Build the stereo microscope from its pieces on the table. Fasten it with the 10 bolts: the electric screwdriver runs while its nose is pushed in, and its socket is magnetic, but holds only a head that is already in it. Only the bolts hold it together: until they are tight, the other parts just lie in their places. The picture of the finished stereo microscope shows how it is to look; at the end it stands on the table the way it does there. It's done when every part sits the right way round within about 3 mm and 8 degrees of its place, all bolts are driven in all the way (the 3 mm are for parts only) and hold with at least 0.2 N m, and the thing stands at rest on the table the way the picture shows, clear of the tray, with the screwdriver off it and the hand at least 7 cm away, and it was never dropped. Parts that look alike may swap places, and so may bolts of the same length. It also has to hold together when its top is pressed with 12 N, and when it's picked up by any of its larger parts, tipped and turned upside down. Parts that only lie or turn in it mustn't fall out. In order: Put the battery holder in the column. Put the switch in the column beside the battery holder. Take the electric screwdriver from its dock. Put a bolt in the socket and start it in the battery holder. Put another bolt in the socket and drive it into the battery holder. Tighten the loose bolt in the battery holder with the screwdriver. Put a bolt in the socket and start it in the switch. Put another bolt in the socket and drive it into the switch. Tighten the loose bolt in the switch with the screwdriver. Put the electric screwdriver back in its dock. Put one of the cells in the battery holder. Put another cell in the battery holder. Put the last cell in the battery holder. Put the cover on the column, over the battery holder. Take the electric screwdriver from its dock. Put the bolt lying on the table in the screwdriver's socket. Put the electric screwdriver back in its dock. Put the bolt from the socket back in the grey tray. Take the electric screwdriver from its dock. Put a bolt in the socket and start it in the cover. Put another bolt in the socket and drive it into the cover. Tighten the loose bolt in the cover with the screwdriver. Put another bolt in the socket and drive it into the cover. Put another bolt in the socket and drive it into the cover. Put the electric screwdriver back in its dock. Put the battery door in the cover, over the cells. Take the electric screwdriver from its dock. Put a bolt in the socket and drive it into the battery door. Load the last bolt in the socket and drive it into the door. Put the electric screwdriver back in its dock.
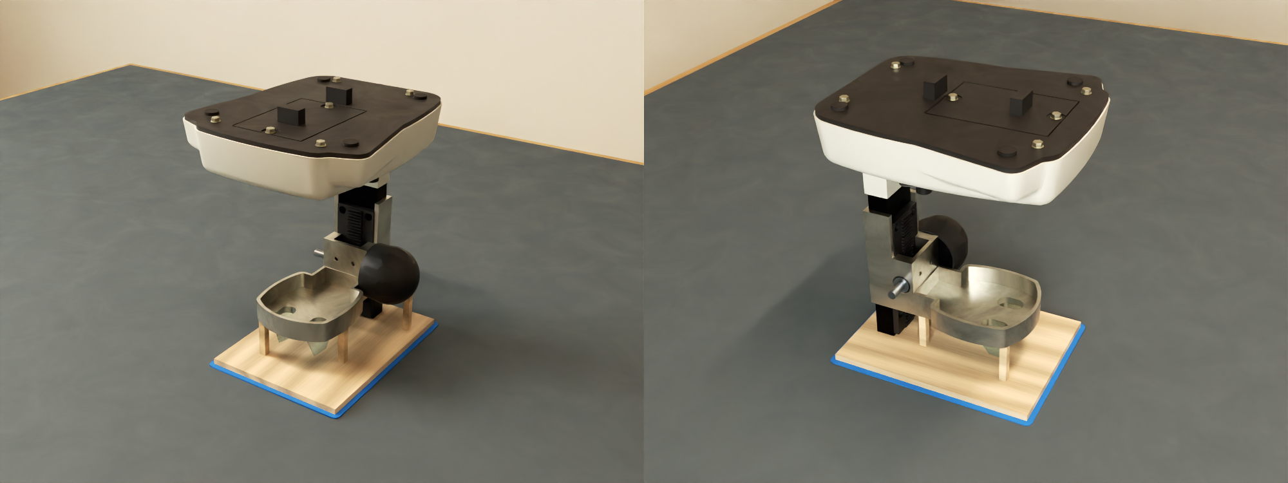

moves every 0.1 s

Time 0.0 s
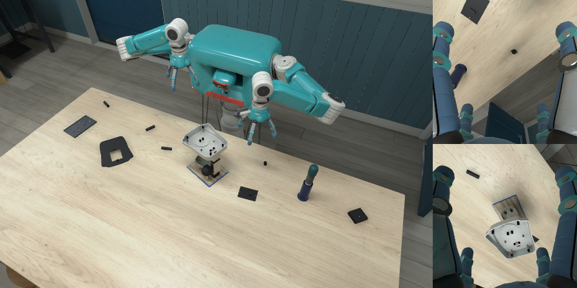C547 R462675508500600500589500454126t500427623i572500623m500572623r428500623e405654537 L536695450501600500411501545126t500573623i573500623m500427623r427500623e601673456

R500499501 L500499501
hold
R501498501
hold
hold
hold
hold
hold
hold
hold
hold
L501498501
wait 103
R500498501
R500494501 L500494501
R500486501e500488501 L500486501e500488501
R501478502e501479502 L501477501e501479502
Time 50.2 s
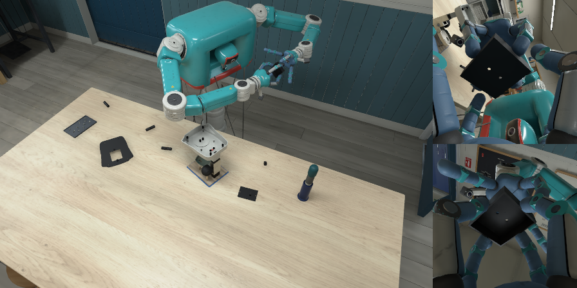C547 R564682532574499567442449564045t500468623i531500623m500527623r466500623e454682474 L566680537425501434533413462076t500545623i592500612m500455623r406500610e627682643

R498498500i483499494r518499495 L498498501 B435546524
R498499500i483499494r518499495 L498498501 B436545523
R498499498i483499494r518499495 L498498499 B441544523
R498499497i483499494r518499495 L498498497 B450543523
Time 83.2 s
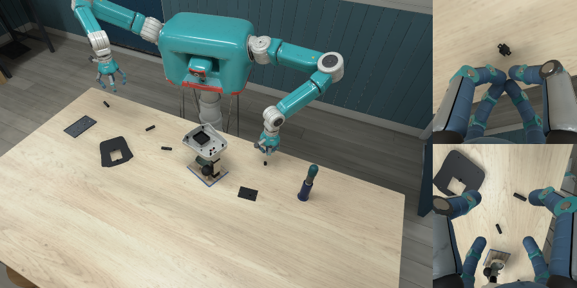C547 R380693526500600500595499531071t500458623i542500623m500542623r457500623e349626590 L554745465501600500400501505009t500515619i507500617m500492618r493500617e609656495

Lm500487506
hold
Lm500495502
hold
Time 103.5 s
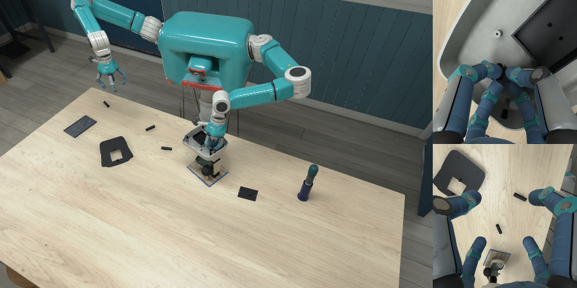C547 R380693525500600501595499531071t500458623i542500623m500542623r457500623e349625589 L493720453483597485433500575007t500510623i514500622m500490623r487500622e572655472

L502499502503500497500i494498497r505498498
L501500501505500494500i494498497r504498498
L501500500506500493500i494498498r504498498
L500500500507500492500i494498498r504498498
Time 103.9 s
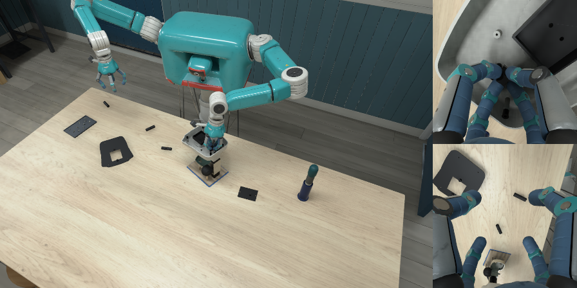C547 R380693526500600500595499531071t500458623i542500623m500542623r457500623e349625589 L492720453488599489433500575007t500510623i514500622m500490623r488500622e569655471

L500500501507500492500i494498498r504498498
L500500501507500493500i494498498r504498498
L500499501506500493500i494498498m501520487r504498498
L500499501i494498498m501520487r505498498
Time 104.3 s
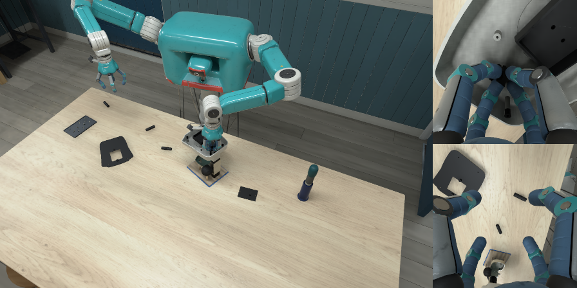C547 R380693525500600501595499531071t500458623i542500623m500542623r457500623e349625589 L492721452499600500433500575007t500510623i514500622m500490623r487500622e562655469

Li494498497m501520487r505498498
Li494498498m501520487r505498498
Li494498497m501520487r505498498
Li494498498m501520487r505498498
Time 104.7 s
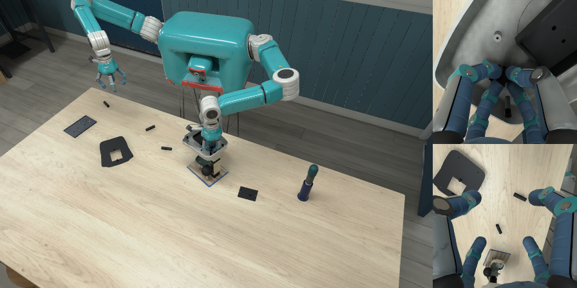C547 R380693525500600500595499531071t500458623i542500623m500542623r457500623e349625589 L492721452501600501433500574007t500510623i514500622m500490623r487500622e561655469

L501499502i494498498m501520487r505498498
L501500502i494498498m501520487r505498498
L501501501i494498497m501520487r505498498
L500502501i494498497m501520487r505498498
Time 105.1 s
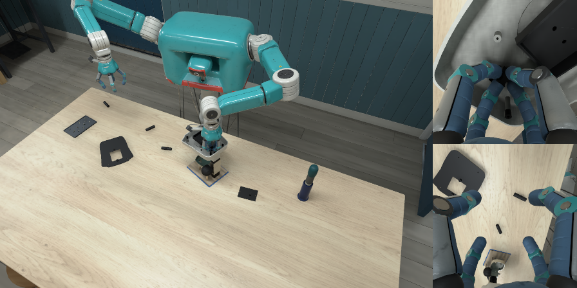C547 R380693526500600500595499531071t500458623i542500623m500542623r457500623e349625589 L492721452501600501433500574007t500510623i514500622m500490623r487500622e561655469

L500502501i494498497m501520487r505498497
L501498501i495498498m501520487r505498498
Li494498498m501520487r505498498
Li494498498m501520487r505498498
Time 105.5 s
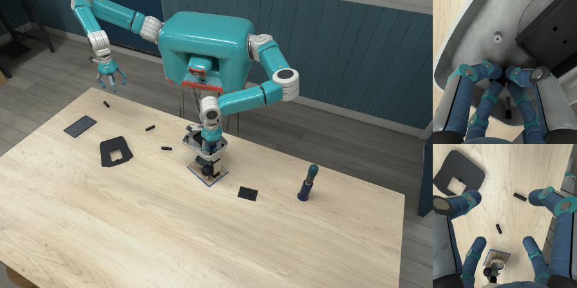C547 R380693525500600501595499531071t500458623i542500623m500542623r457500623e349625589 L492721452501600501433500575007t500510623i514500622m500490623r487500622e561656469

Li494498498m501520487r505497498
Li494498498m501520487r505497498
Li494498498m501520487r505497498
L501499501500498500500i494498498m501520487r505497498
L501499501500494500500i494498498m501520487r505497498
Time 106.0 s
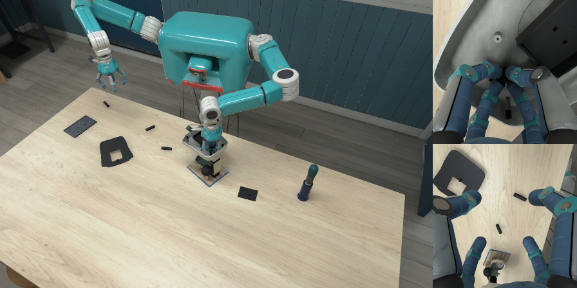C547 R380693526500600500595499531071t500458623i542500623m500542623r457500623e349625589 L492721452501600501433500574007t500510623i513500622m500490623r487500622e561656469

L500500501501494500500i495498497m501520487r505497497
L500500501501501500500i495498497m501520487r505497497
L500500501500508500500i495498498m501520487r505497498
L500500501500511500500i495498498m501520487r505497498
